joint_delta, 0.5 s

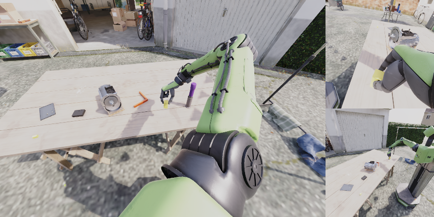R joints -48 108 78 56 96, 405 -428 171, -20 38 -90, 80 59 7, 11, tips 15 29 124, 15 66 125, 6 45 64, -10 43 57. Torso joints 684. Base. Head -48 50. Camera 102 -58 675, 43 -48 -77, -74 -67 0

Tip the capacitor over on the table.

R500500500501500489t501508498i501493498m500500500r500500500 T546 B500500500 E500500
